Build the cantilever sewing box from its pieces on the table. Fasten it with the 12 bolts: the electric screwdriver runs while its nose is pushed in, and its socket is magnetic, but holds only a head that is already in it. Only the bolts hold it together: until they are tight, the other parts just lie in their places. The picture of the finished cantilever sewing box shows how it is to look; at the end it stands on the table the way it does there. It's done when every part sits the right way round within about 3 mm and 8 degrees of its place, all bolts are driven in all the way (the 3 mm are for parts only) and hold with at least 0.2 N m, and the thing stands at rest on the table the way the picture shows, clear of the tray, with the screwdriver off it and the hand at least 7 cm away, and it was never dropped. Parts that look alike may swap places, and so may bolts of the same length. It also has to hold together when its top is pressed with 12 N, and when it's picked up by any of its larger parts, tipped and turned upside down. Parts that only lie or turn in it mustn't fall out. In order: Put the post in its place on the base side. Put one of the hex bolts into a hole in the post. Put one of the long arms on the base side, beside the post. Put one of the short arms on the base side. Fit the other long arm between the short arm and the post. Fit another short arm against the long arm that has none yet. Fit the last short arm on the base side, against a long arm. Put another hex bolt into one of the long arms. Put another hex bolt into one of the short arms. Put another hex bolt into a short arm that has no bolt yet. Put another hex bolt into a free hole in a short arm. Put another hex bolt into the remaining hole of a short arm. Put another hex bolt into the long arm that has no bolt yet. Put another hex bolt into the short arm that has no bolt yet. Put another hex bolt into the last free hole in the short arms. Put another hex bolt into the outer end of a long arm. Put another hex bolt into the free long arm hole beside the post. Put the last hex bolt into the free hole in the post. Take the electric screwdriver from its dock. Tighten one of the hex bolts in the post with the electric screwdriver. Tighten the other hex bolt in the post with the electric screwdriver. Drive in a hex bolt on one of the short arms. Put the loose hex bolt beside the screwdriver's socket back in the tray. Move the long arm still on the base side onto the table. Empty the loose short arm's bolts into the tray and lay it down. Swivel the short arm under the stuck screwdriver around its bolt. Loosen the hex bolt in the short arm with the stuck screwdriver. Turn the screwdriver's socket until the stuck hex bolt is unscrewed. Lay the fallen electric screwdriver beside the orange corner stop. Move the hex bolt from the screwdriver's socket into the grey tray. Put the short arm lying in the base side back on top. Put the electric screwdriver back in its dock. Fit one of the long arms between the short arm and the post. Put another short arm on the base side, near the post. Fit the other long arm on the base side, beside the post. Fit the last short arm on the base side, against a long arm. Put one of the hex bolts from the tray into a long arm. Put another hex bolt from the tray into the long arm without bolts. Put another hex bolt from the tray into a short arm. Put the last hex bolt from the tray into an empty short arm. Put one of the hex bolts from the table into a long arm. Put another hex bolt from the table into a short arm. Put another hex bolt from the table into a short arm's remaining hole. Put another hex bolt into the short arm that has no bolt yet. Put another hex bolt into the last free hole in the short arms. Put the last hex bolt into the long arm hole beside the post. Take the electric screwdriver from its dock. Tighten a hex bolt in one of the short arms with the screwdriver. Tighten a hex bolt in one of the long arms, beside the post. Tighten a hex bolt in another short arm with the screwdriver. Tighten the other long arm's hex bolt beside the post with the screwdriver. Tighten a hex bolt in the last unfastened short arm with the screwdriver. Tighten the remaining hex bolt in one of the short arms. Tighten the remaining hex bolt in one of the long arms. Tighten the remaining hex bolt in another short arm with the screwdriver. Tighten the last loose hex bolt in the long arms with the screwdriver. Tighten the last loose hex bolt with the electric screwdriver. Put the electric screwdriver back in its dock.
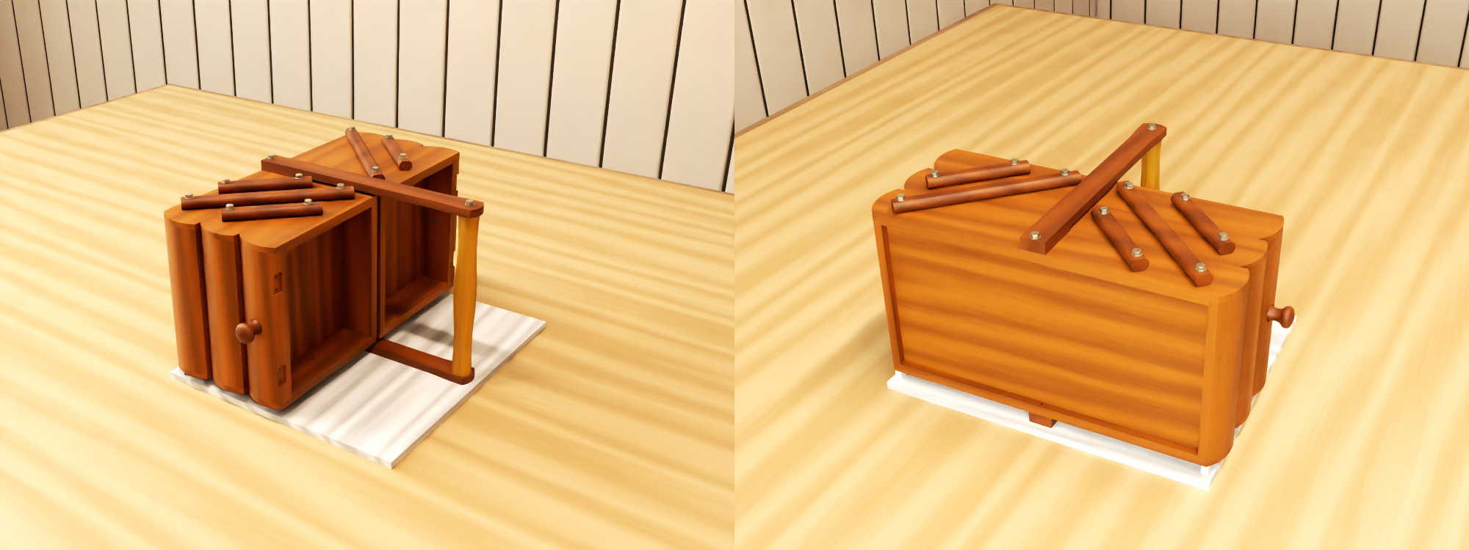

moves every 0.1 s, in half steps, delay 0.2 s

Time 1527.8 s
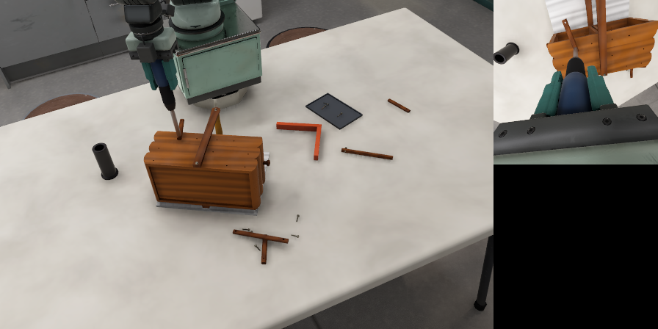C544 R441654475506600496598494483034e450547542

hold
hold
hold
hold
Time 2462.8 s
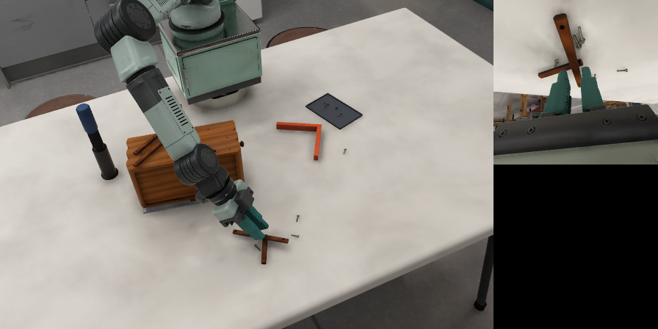C544 R491724421556581480534500594019e425621483

R500508500
R500506500
R500506500
R500506500
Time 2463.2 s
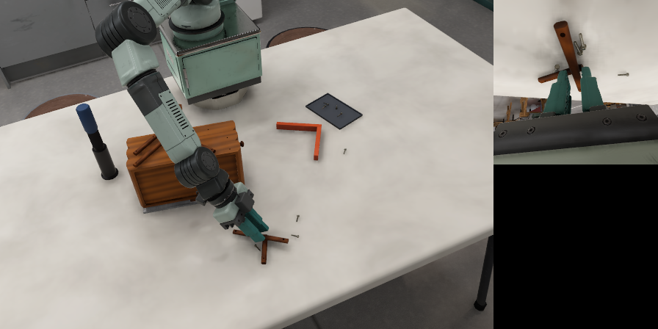C544 R492725421556581480534500594019e425622482

hold
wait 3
R500500500500500500497
hold
R500500500500500500494
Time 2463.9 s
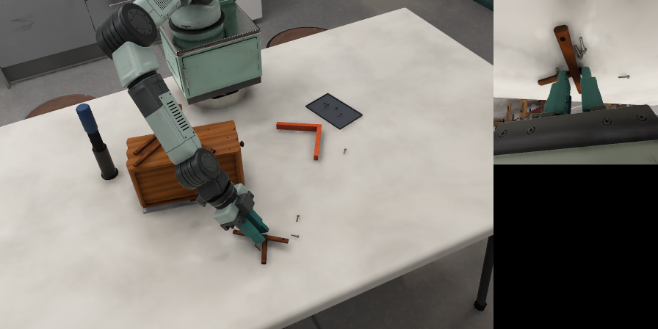C544 R492726421556581480534500594019e426623482

hold
R500500500500500500487
hold
hold
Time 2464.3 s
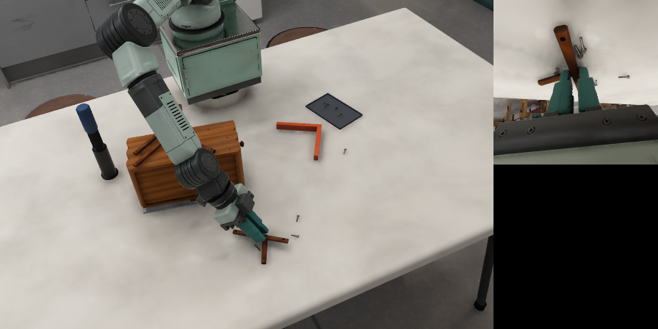C544 R492726421556581480534500594011e426623482

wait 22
R500490500
R499472501
R495456510502498514500
R485444525504496537500
R476436536507496557500
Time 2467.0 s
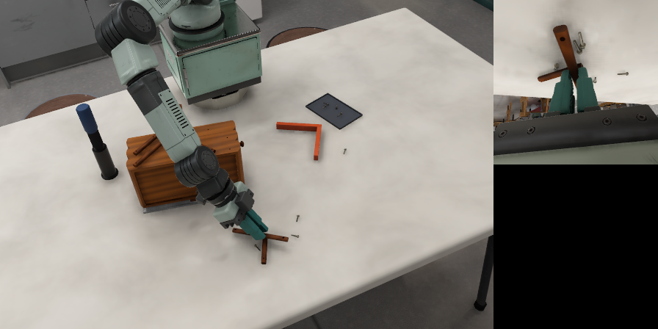C544 R491722422555581480534500594011e428616483

R469430543509496565500
R466426546509498568500
R466422548510498570500
R467416550510498570500
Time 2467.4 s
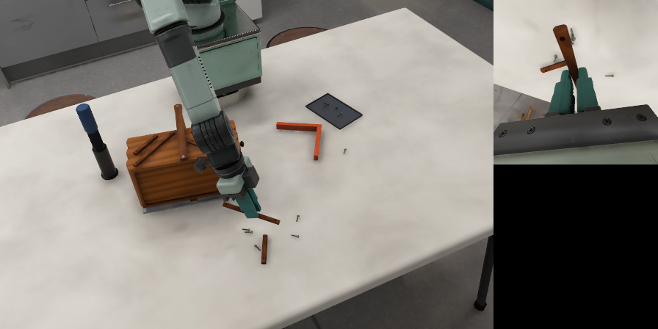C544 R485708430518597486529509595011e459588491

R466410551512500568500
R464404555513500567500
R466402557513500564500
R467406561515500560500
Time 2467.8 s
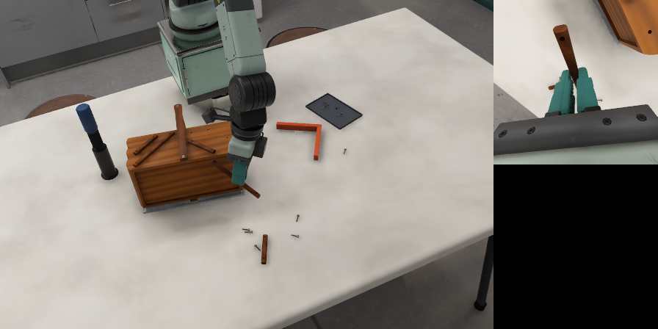C544 R478690441469595493522514597011e484579505

R464412567518498557500
R461434575521498554500
R460464584524496555500
R465494579523494545500
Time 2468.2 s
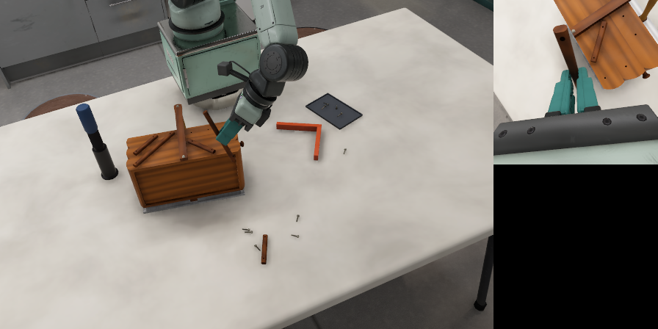C544 R470670455432573502515511598011e494575515

R475520561517494527500
R486532538511496515500
R494532517
R498524507
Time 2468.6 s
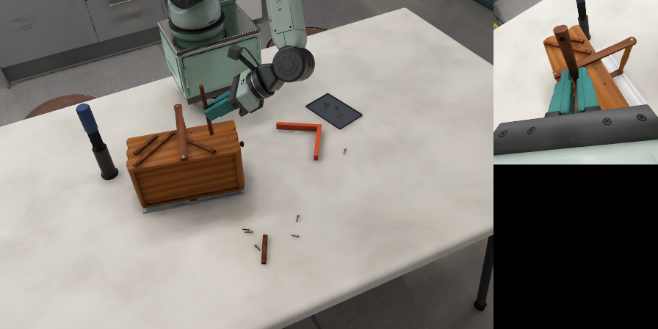C544 R463670470415552507509501600011e501579517

hold
hold
hold
hold
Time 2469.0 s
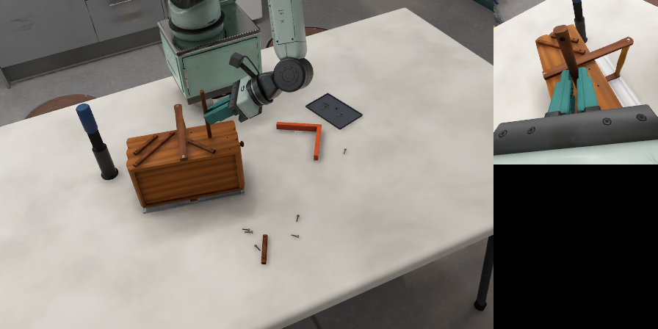C544 R463674471414550507508500600011e502581516

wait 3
R500502497
R499506496
R499508499
R500506500
R500504500
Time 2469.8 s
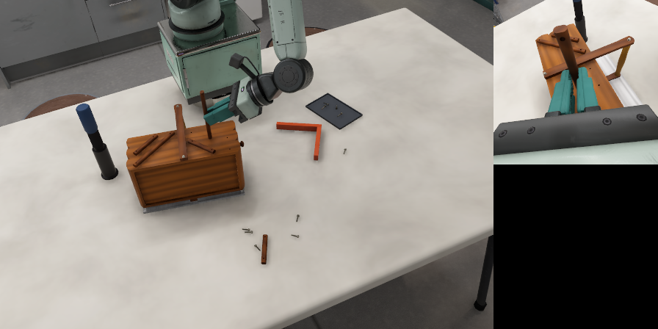C544 R463675471414550507509500600011e502582516

R501504499
R500504500
R500504500
hold
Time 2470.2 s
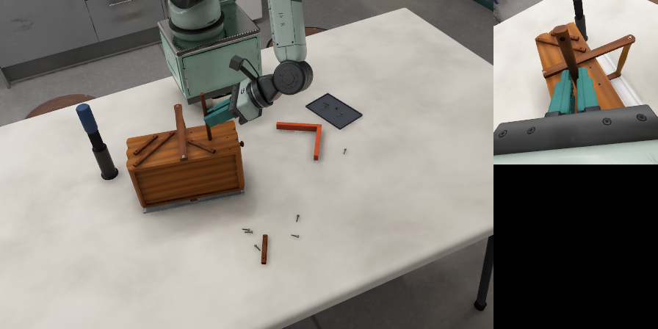C544 R463676471414550507509500600011e502582515

R500500500
hold
hold
hold
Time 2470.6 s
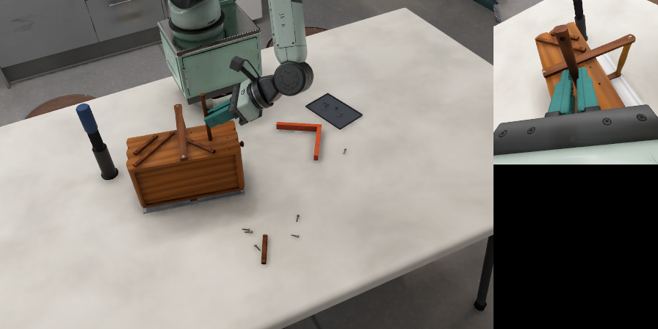C544 R463676471414550507509500600011e502583515

hold
R500500500500500500515
R500500500500500500514
hold
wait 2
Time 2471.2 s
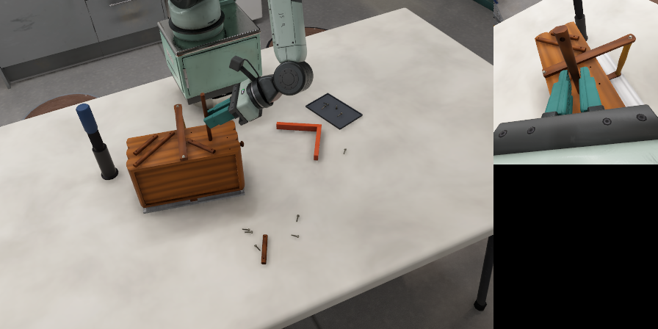C544 R463676471414550507509500600025e502582515

R500498500499500490500
R499498501497500476500
R497498500496500457500
R497498500496500443500
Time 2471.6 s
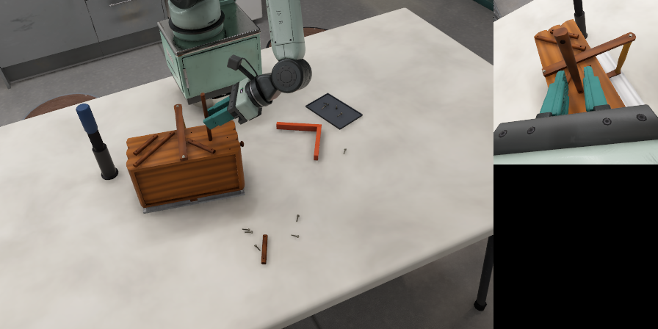C544 R463676471419558507509501600025e499578516

R497498500494500432500
R499498501493500428500
R499500501494500426500
R499500501494500426500
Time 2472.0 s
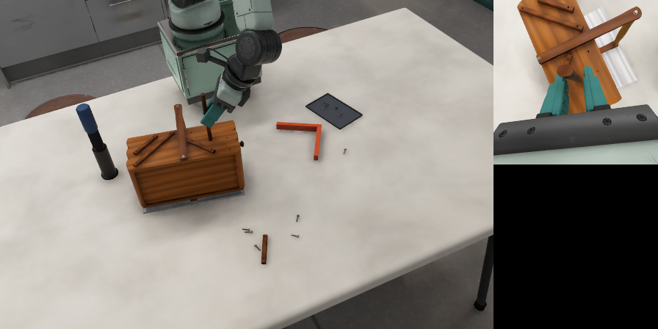C544 R462676471455589504509500600025e477562521

R497500500492500430500e391472515
R499500499494500438500
R499502499495500439500
R499504501496500440500
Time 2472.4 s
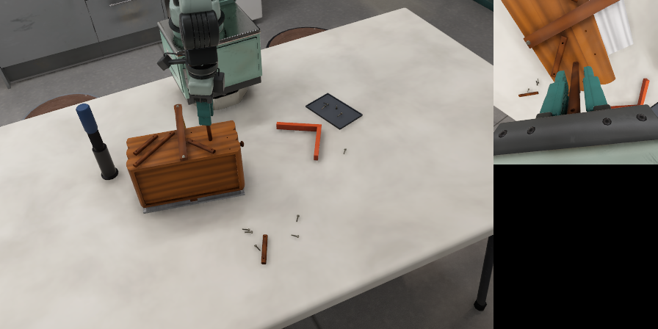C544 R462676471504600499509500600025e453555524

R499504501495500439500
R500504500494500438500
R499504499494500435500
R499502499495500439500
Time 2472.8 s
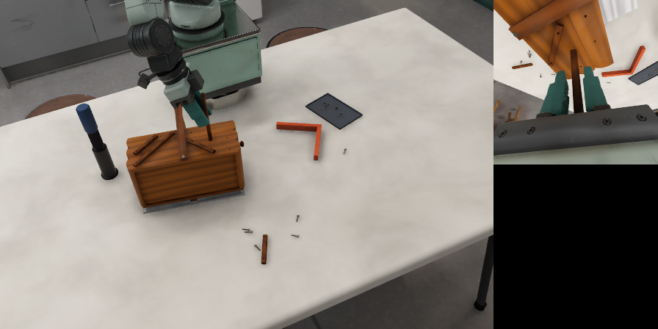C544 R461677471547588496509500600025e428560522

R500502500496500452500
R500502500497500465500
R500502500498500477494e461532493
R500502500499500487500
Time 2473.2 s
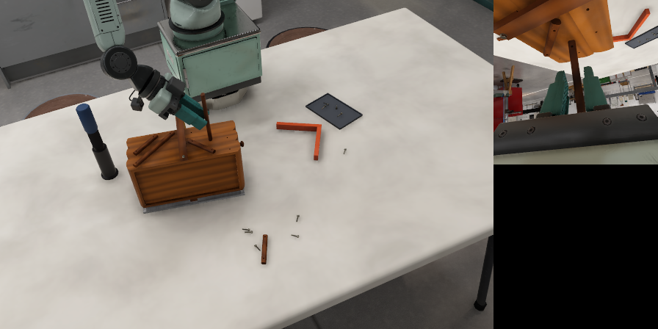C544 R461677470575566493509500600025e406572520

hold
hold
R500500500500500500497
hold
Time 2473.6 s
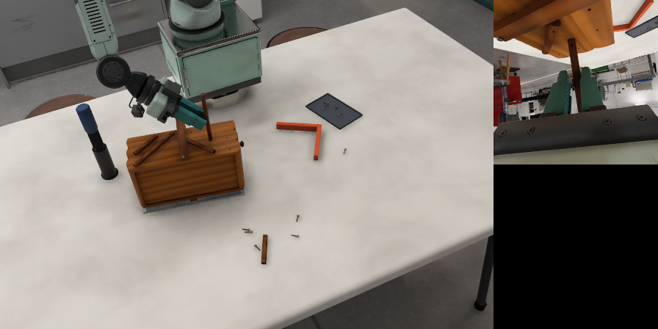C544 R461677470579561493509500600019e404574519

R500500500500500500497
hold
R499500501500500500487
hold
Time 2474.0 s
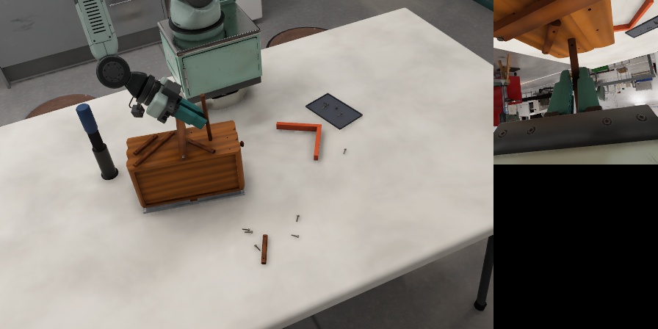C544 R461677470579561493509500600013e404574519

R500500500
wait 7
R500490500
R500472500
R500460497502504514500
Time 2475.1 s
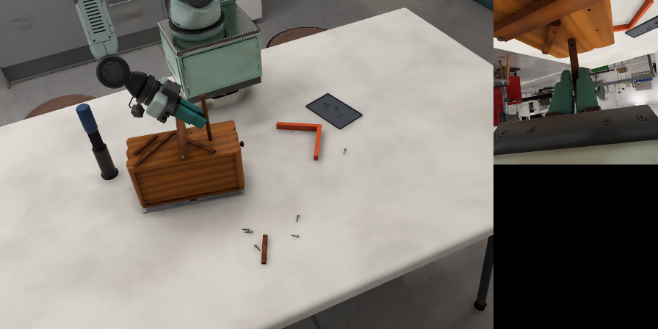C544 R461677470579561493509500600011e404573520

R500458494506512536500
R499468496510516551500
R497480497512520560500
R497492497515520563500
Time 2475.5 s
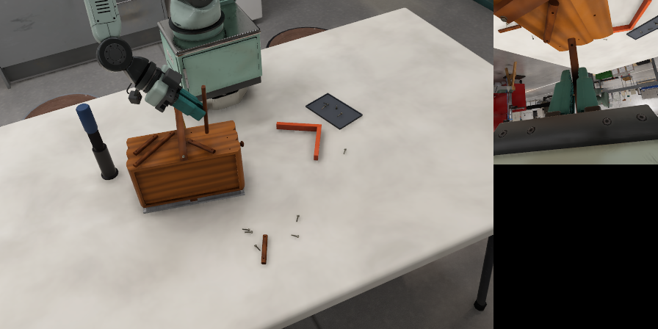C544 R461669470566574491515499599011e421559527

R496504498516520561500
R496512498518520560500
R496516501519520559500
R497522503523520560500
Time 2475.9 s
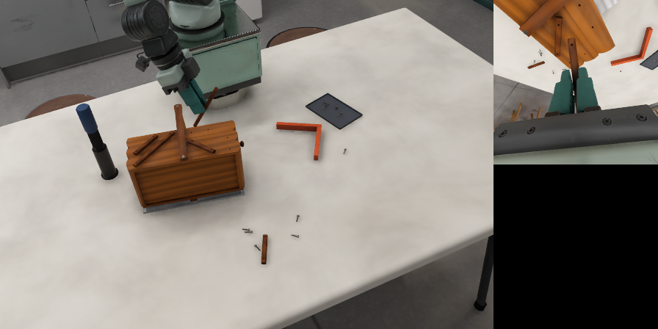C544 R460668470525597493530499595011e444553530

R496528504525520559500
R496536504528520559500
R496544504529520558500
R497548506529520552500
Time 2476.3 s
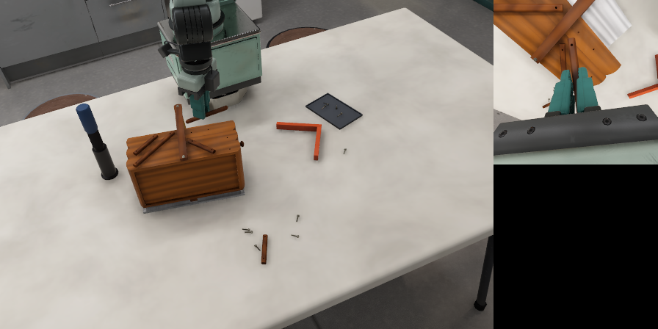C544 R459673470482598510545499590011e463559520

R500548506525516542500
R501544504519510529500
R500534503509504516500
R499522501
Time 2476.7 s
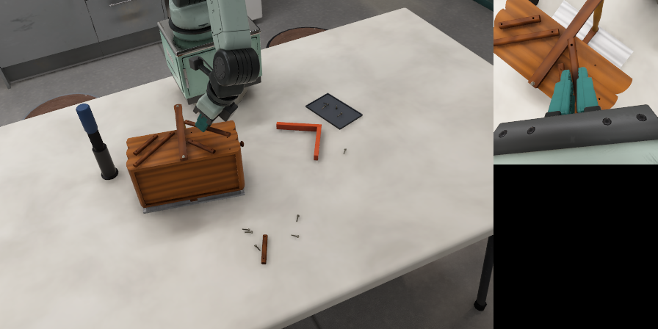C544 R459683471453582532556500583011e478576505

R501510501
hold
hold
hold
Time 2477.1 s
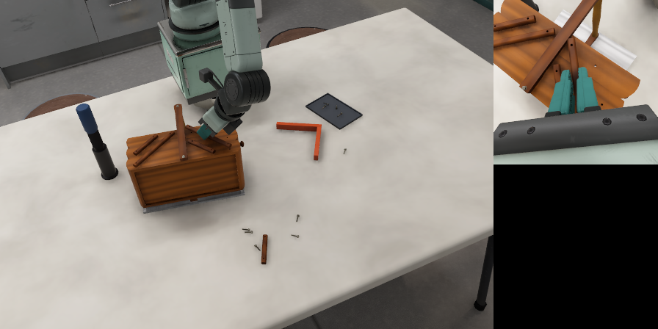C544 R459687472449579535557501582011e479578504

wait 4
R500504500
R500508500
R500510500
R500510500500498500500
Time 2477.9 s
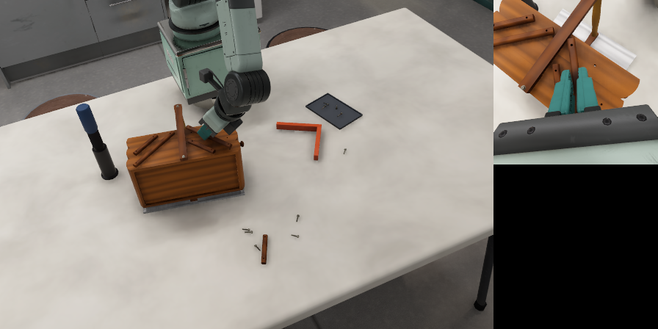C544 R459688472449579535557500582011e479579503

R500510500
R500510500
R500508500
R500500500
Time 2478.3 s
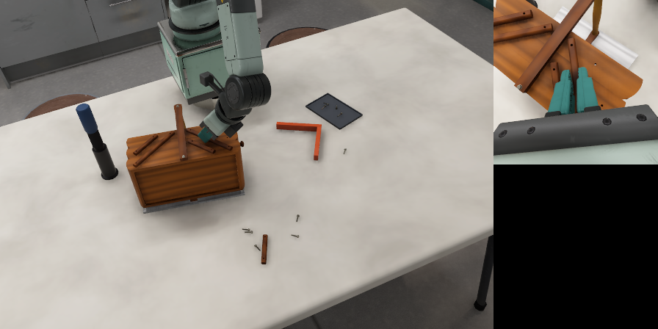C544 R459689472449579534556500583011e480580502

hold
hold
hold
hold
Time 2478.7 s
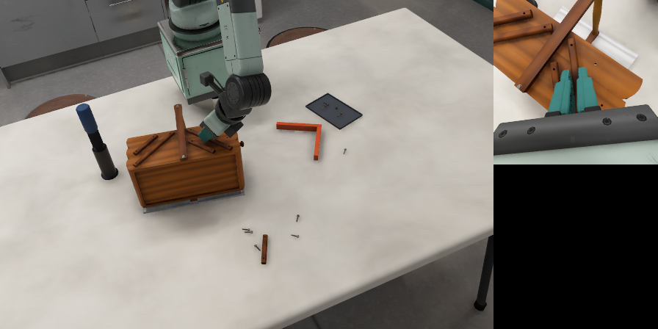C544 R459689472449579534556500583011e480580503

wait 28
R500500500500500500515
R500500500500500500505
hold
hold
R500496500
R500480500
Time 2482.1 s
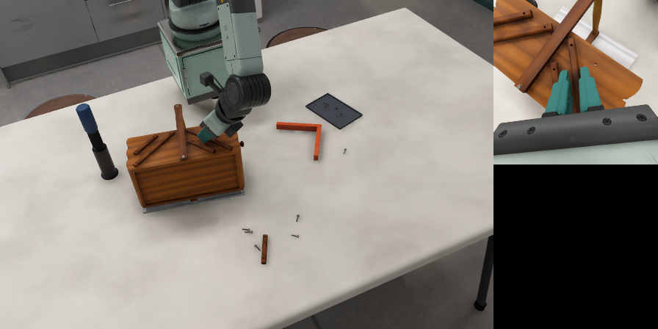C544 R459689472449579534556500583016e480580503

R504464493499504499500
R524458470492520491500
R544462442485536484540
R556476423480546478540
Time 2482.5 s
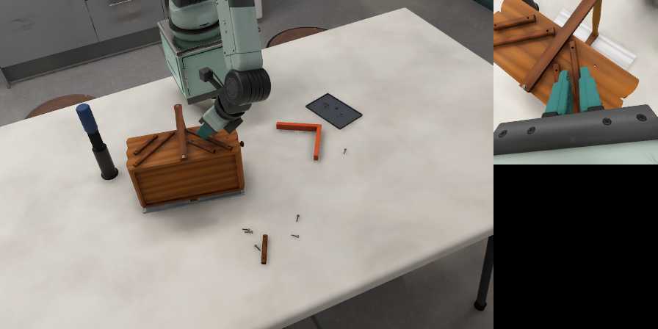C544 R460685471450579534557501582016e479577504

R558500416477550478540
R558528413474552481535
R555552418474550484500
R549568427474544486500
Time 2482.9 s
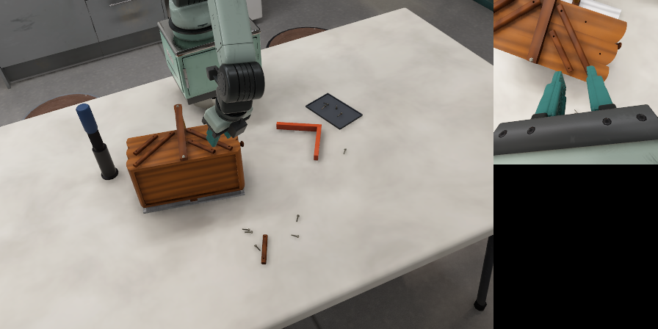C544 R473681453477591534583501556047e474582499

R543576432475540491500
R542580433475538493500
R539580436476536495500
R536580436476536495500
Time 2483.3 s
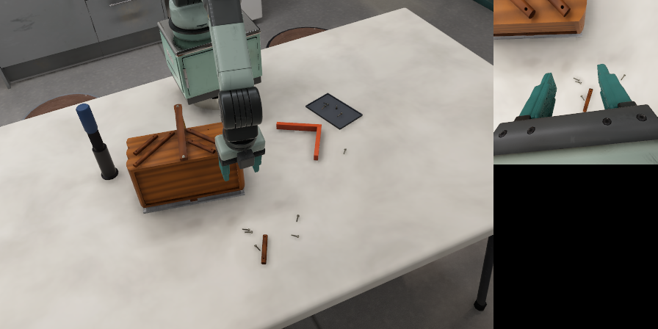C544 R483695438494598521597501526060e476594492

R535574440477534496500
R527562450482528498500
R521554461484522501500
R511540476490512501500
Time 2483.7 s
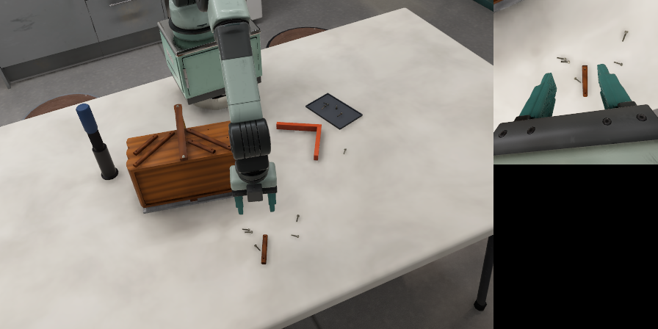C544 R491711425500600506600500500060e479608487

R504526493
R499514499
hold
hold
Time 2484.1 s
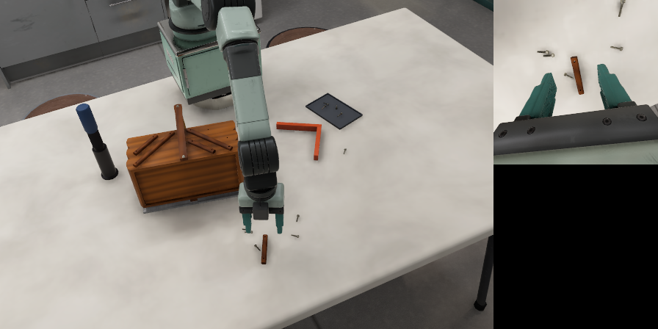C544 R493719420500600500600500492060e481613486

hold
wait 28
R501506501500502500460
R500520506500500500460
R498534507500500500460
